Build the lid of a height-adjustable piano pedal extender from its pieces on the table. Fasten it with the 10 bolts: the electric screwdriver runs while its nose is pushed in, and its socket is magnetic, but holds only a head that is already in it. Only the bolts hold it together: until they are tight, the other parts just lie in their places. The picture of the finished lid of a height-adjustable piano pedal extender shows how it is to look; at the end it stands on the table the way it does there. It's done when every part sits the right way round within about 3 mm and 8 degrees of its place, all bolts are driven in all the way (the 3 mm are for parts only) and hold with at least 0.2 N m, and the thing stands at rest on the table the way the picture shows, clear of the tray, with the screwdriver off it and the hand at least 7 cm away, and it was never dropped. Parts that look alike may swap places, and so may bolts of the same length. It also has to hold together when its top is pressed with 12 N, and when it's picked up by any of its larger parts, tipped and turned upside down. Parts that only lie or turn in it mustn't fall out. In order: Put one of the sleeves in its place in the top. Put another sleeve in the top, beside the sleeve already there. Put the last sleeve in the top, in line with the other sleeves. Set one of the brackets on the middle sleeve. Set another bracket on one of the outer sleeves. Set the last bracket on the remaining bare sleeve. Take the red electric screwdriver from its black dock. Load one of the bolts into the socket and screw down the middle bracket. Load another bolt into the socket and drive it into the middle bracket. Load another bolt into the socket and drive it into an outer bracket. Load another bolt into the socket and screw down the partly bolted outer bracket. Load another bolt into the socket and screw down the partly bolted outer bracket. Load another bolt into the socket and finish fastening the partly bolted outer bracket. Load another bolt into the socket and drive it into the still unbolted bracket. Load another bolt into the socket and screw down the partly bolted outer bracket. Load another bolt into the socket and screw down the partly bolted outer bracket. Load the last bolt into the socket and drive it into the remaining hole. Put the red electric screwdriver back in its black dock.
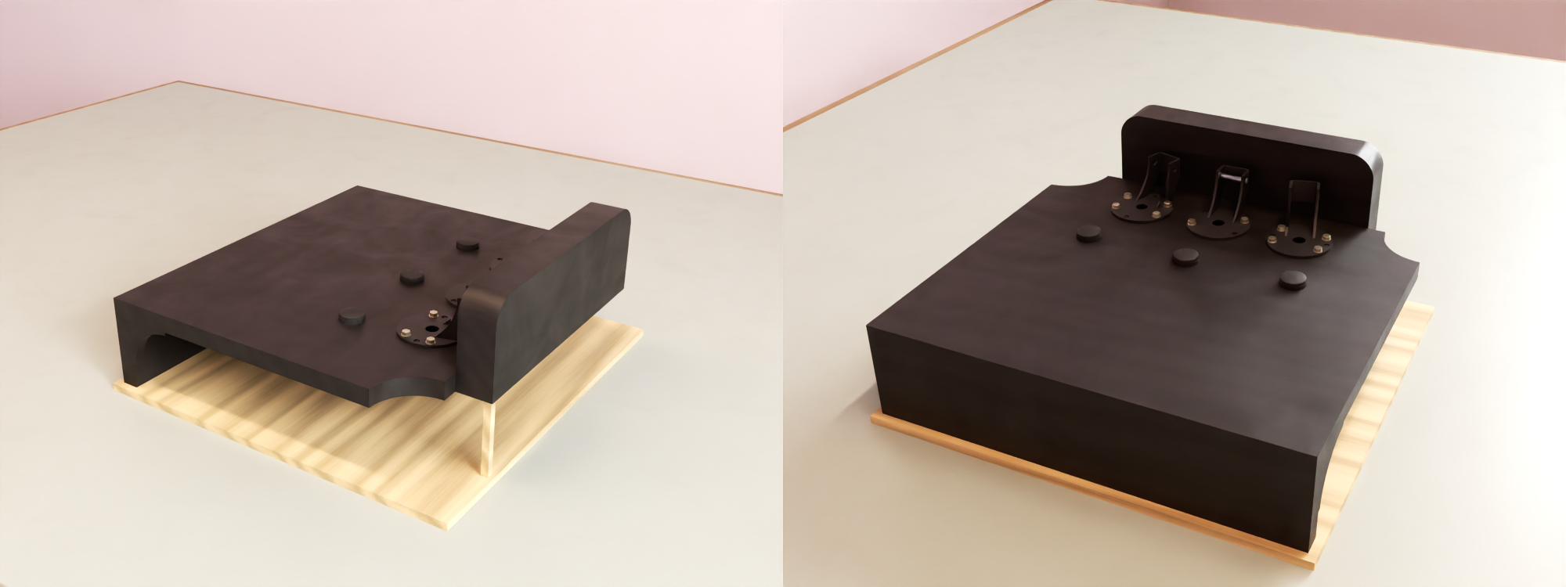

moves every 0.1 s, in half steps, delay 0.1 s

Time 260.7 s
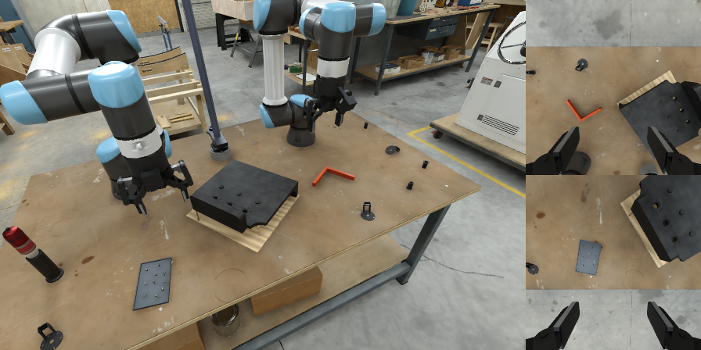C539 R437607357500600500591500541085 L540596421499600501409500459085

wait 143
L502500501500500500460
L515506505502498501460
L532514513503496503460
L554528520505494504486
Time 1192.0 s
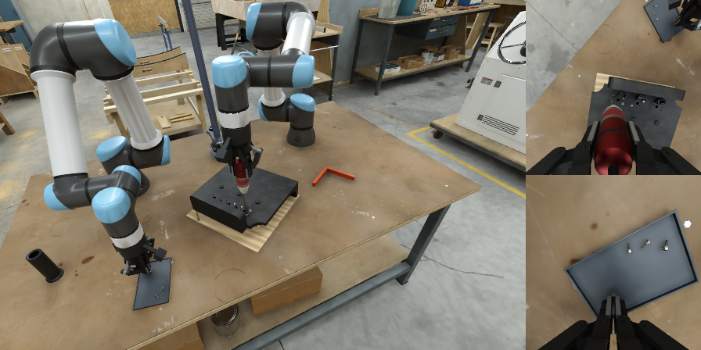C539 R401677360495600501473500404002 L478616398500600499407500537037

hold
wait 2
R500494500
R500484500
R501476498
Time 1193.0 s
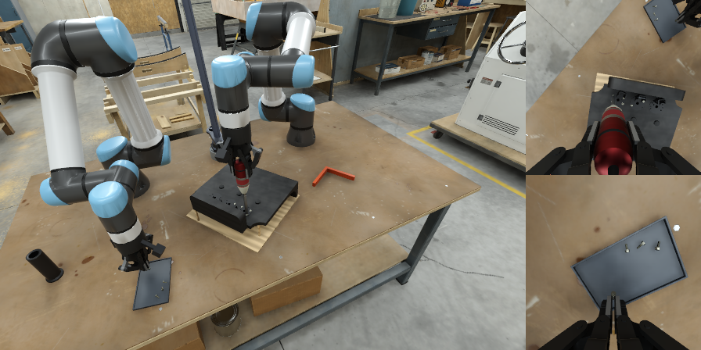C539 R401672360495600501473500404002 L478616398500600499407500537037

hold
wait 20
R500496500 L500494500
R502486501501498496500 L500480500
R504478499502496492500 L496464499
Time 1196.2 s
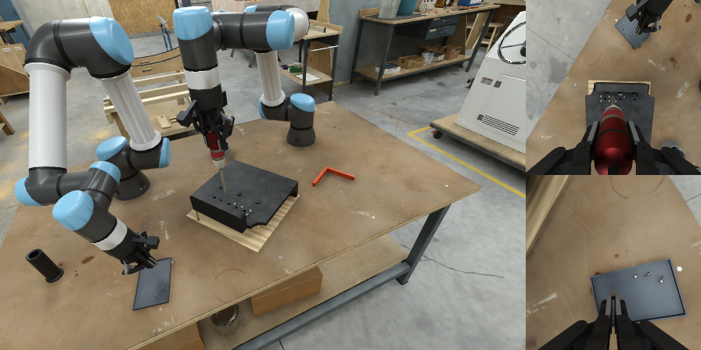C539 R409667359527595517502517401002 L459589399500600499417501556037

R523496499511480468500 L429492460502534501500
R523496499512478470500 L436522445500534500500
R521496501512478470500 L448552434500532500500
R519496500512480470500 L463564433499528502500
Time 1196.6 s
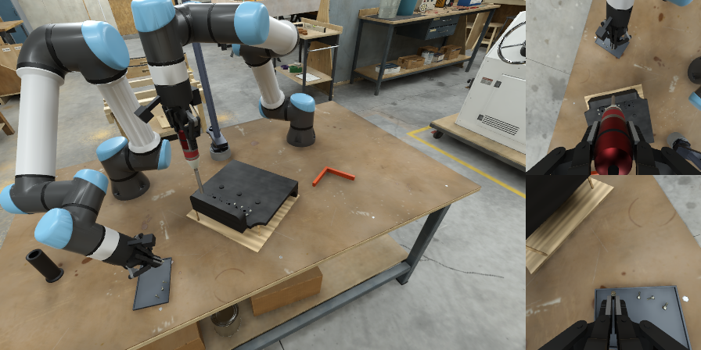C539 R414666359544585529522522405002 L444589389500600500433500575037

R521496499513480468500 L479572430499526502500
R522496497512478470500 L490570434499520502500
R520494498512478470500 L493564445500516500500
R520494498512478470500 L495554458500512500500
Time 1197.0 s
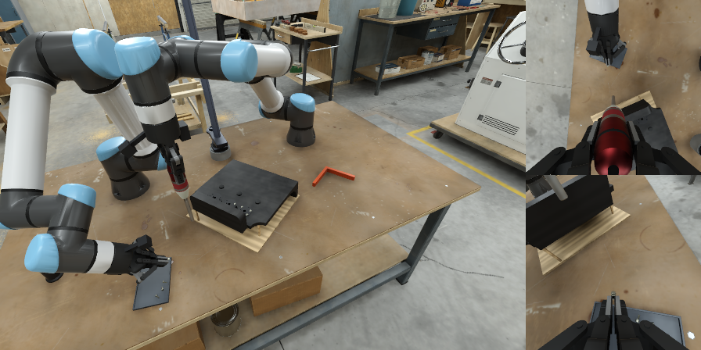C539 R419665359555571543541522412002 L439604375499600500448499585037

R520494498512478470500 L495538471498510499500
R521494501513478468500 L498522480
R519492500513478468500 L499508491
R518492497512478470500 L501500498
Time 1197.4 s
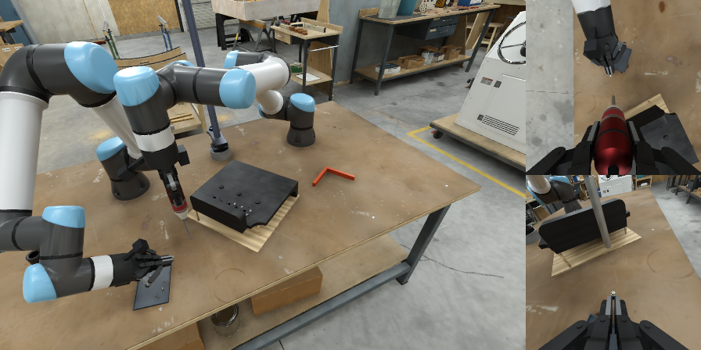C539 R423663358561554558559517421002 L439612369500600500453500588037

R518494497512478470500
R520494498512478470500 L500498500500502500500
R521494499512478470500
R522494503513480473500
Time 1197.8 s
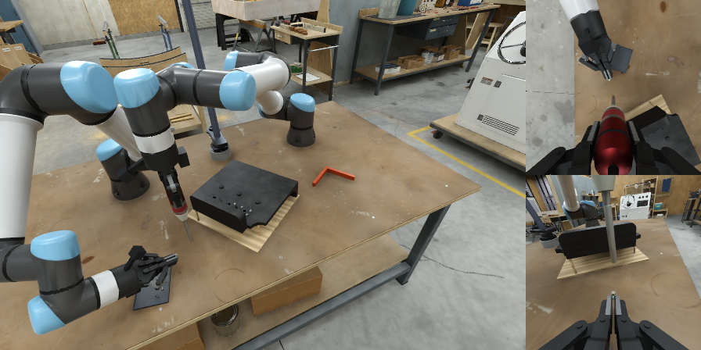C539 R427661358561536571574508433002 L439612369500600500454500589037

R527494519511484478500
R532496531507490485500
R529496533502494492500
R519496525
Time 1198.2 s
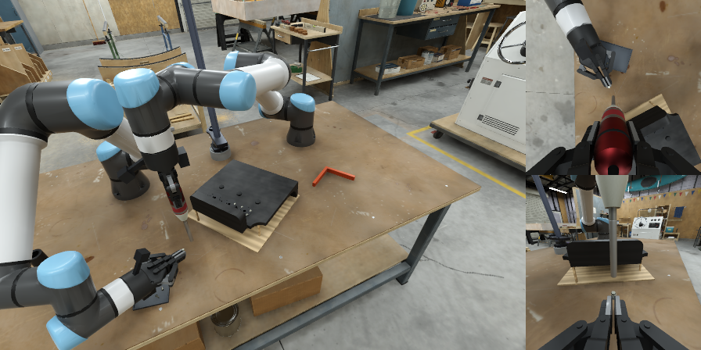C539 R433660362557523579581501441002 L439612369500600500454500589037

R510496514
hold
hold
hold
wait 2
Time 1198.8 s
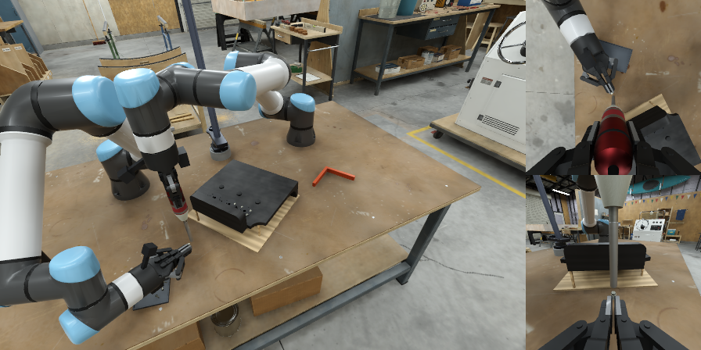C539 R435659365557523579581500441002 L439612369500600500454500589037

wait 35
R500502500503500499508
R501504503505500497500
R503506505508500494500
R504506506512500489500
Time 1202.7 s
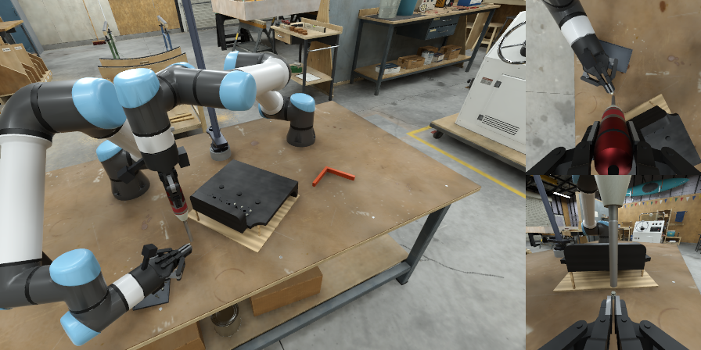C539 R436660365557519580581501441003 L439612369500600500454500589037

R506504506517500487500
R506502506519500487500
R504502506516500489500
R501502503511500491500
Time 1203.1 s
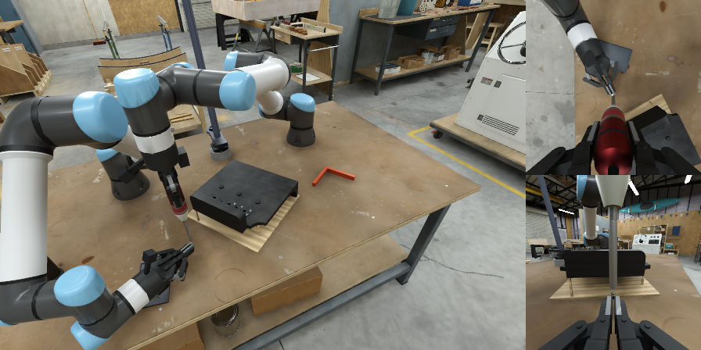C539 R437661366559504581581500441003 L439612369500600500454500589037

R501500503508500494500
hold
R500498500
R500496500
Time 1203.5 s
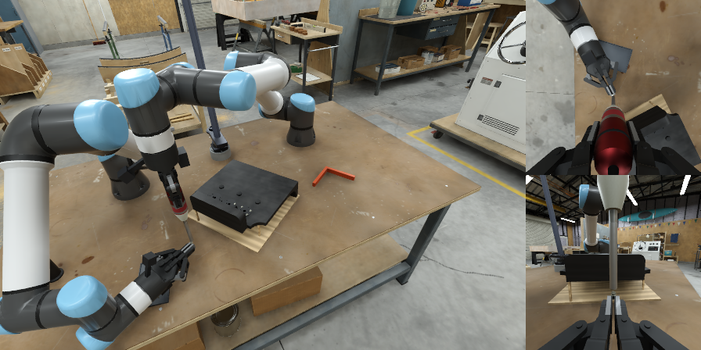C539 R437661367559500581581500441003 L439612369500600500454500589037

R499496502
R499496502
R498496499
R499494497
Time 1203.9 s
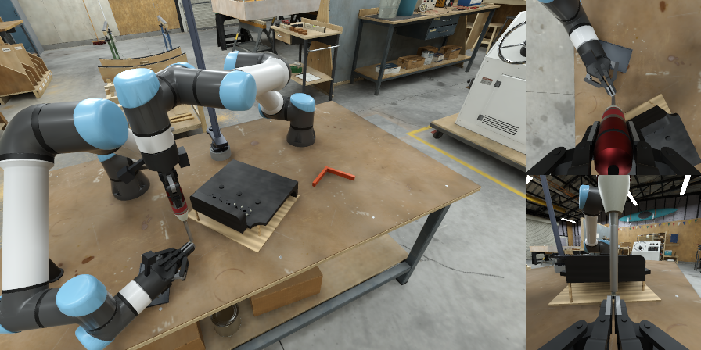C539 R437660367559500581581500441003 L439612369500600500454500589037

R501494498
hold
hold
R500500500
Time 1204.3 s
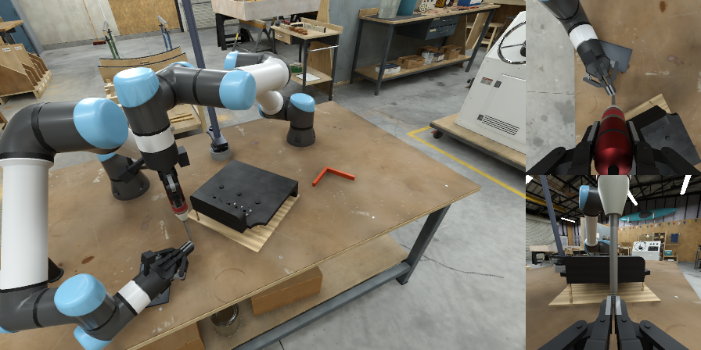C539 R437659367559500581581500441003 L439612369500600500454500589037

hold
hold
hold
hold
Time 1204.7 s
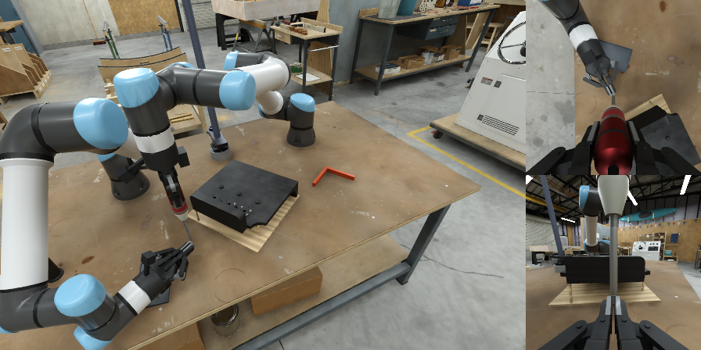C539 R437659367559500581581500441003 L439612369500600500454500589037

hold
hold
hold
hold
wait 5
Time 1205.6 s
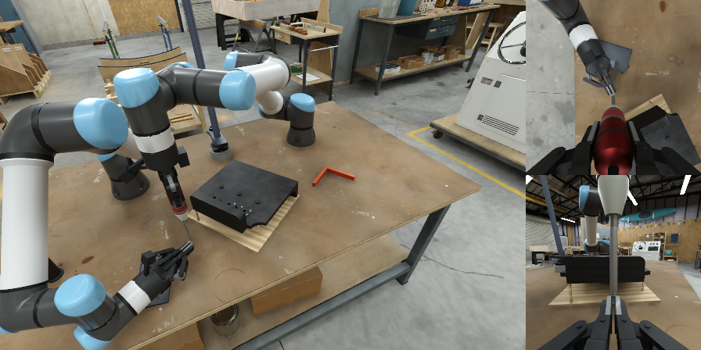C539 R437659367559500581581500441003 L439612369500600500454500589037

hold
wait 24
R502500501500500500506
R507500504
R508500507
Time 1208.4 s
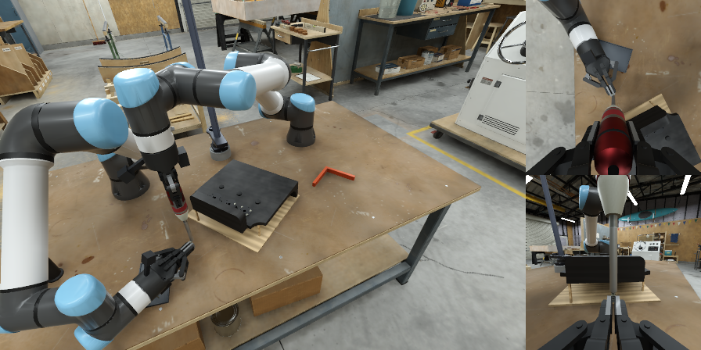C539 R437659367559500581581500441002 L439612369500600500454500589037

R499498504
R491498501
hold
R499500502 L502498501500496500500
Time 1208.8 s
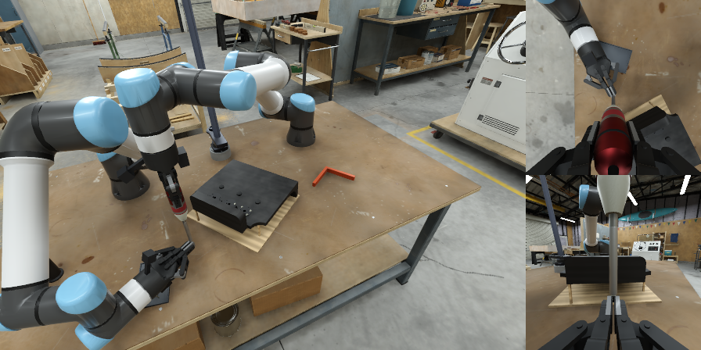C539 R437659368559500581581500441002 L438612369498600500454499589037

R504498501 L502498501501490498500
R508496501 L500498500501480498500
L500500500500462500500
R501496498 L500500500500446500500
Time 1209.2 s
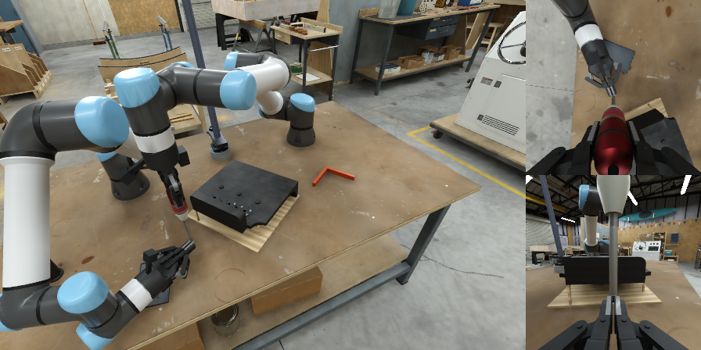C539 R438659368558500581581500442002 L439612369500600500439500579037

R492496499 L498500499501438503500
R487496500 L499502502501436503500
R496498501 L502502501502436501500
R502498501 L502500501501436498500
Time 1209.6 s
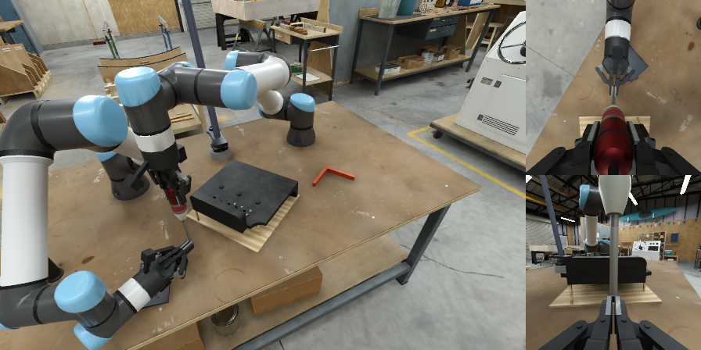C539 R437658368559500581581500441002 L439612369498600500409499542037

R502500501 L500502500501436498500
L500498500500436500500
L502500501502436501500
L502498501502446501500
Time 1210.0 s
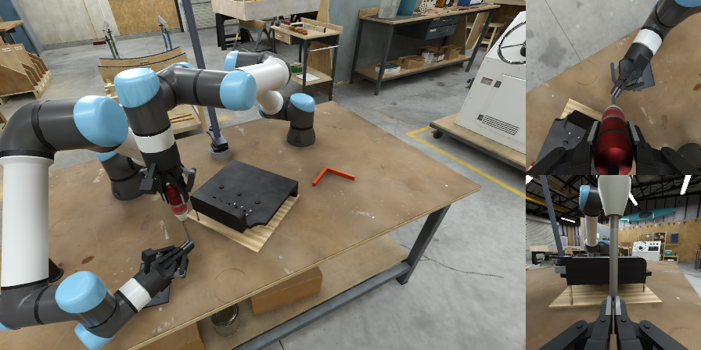C539 R437659368559500581581500441002 L439612369499600500400499495037

L500498500500478500500
R501500498 L500498500500506500500
L500498500500520500500
L499498502500522500500
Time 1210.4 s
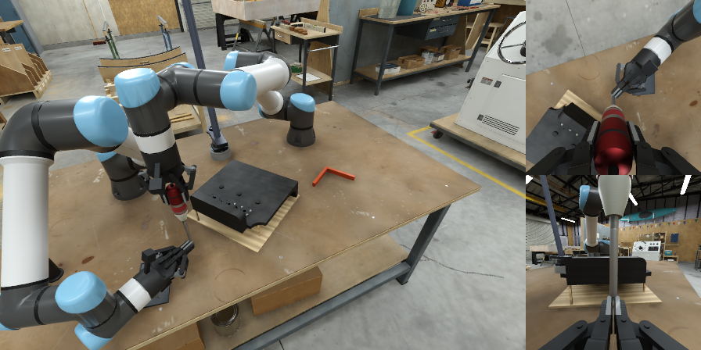C539 R437659368559500581581500441002 L439612369499600499400499491037

L499498502500518500500
L499498502503514499500
R500502500 L500498500
L502498501502502501500
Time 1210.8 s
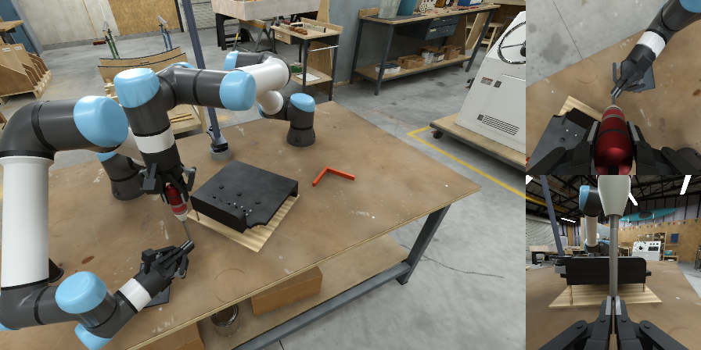C539 R437659368559500581581500441002 L439612369500600500400500502037

hold
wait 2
L499496502
hold
hold
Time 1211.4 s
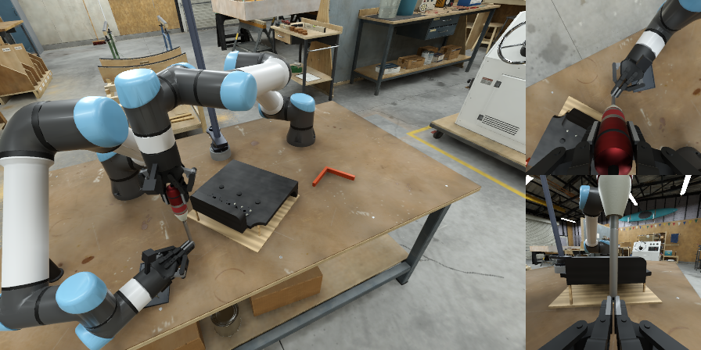C539 R437659368559500581581500441002 L439612369499600500400499502037

hold
hold
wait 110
R501502498500500500514
R501502498500500500509
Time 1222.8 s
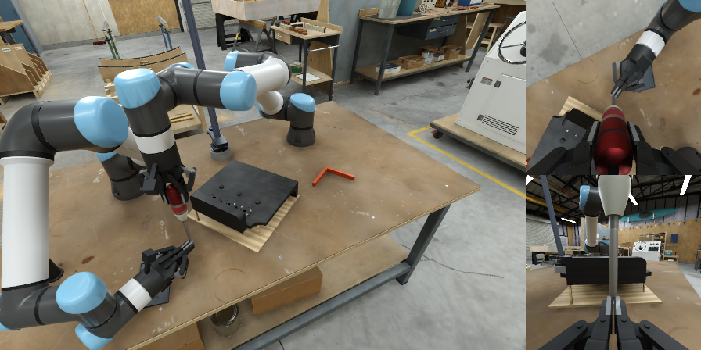C539 R437659368559500581581500441020 L439612369499600500400499502037

hold
hold
R495502496
R485506482
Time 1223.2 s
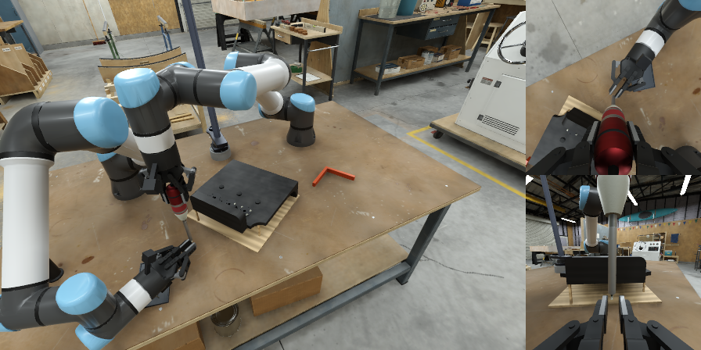C539 R437659367558500581581500442015 L439612369499600500400499502037

R476508469497498501500
R470508463491496501500
R472506463482492503500 L499492502
R479508474475488505500 L501476504498502499500
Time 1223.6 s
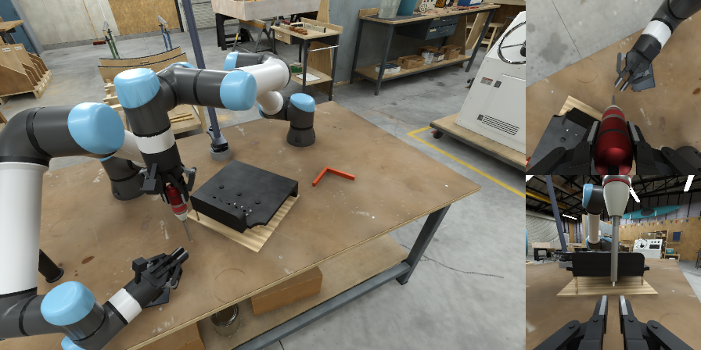C539 R431661360556506583583497444015 L439612369499600500400499502037

R489508484468486506500 L505458516498504499500
R491508489467486506500 L512442540500508500500
R490506491465484505500 L518432561500512500500
R489508488464484507500 L519430576500516500500
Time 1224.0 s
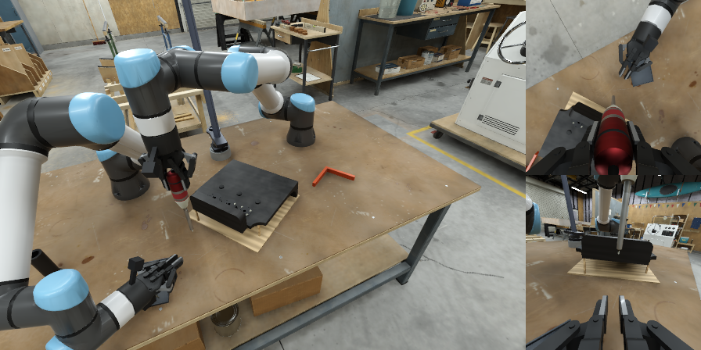C539 R428663357546528584589488455015 L441601377499600500400499508037

R488508486464484507500 L521440585501518498500
R488508486466486508500 L525458590501518498500
R490508486464486507500 L528478595501520498500
R490506486465484505500 L529500598500522500500
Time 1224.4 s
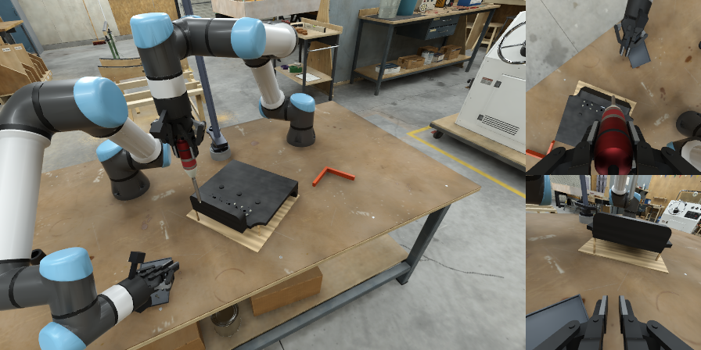C539 R426665353536551578593483469015 L446592397500600499402500522037

R490506486467484506500 L526520593501520498500
R490508486464486507500 L524536586501516498500
R488508486464486507500 L519546571501514498500
R488508486464484507500 L513548551500510500500
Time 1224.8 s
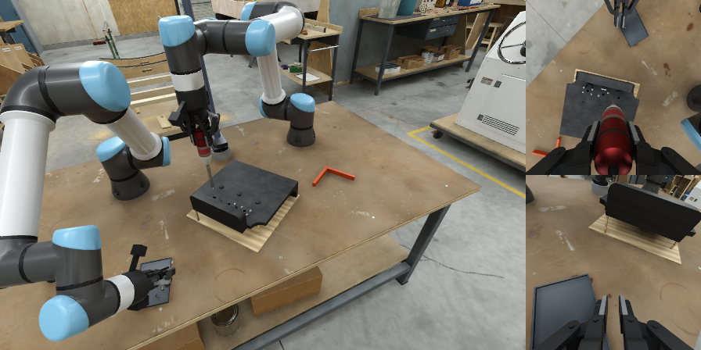C539 R423666350525571566597481484015 L451600415500600499406500535037

R490508484464484507500 L508546532502508501500
R490508486465484505500 L504546518
R488508486467486506500 L502544507
R488506486464486507500 L499534502
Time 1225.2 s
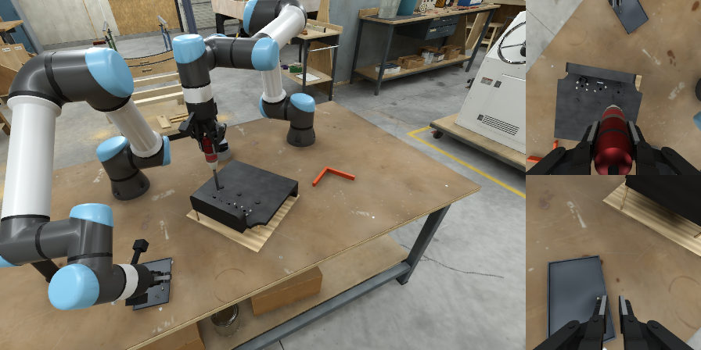C539 R421668347515586548599483500015 L453610419500600500407500538037

R488506486464486507500 L500522500
R489506484464484507500 L500510500
R489508484465484505500
R489508484467484506500
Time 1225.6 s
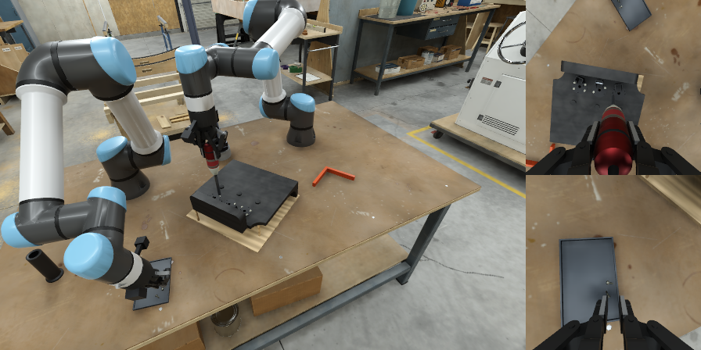C539 R418670343507596526598489515015 L453614419500600500407500538037

R488508486467486506500
R489506488471488505500
R492504491475490505500
R496504494482492504500
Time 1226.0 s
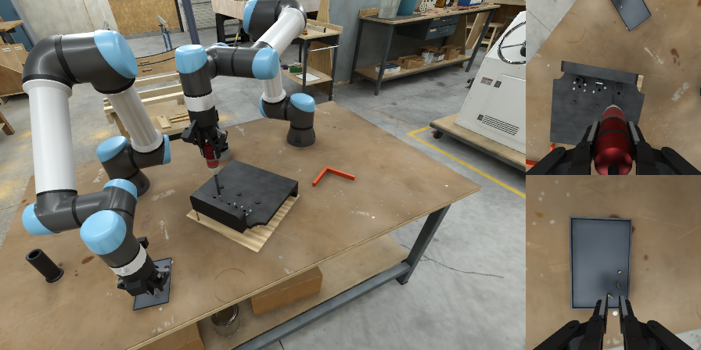C539 R416671340501600505597497525015 L453614419500600500407500538037

R497502497489496503500
hold
hold
hold
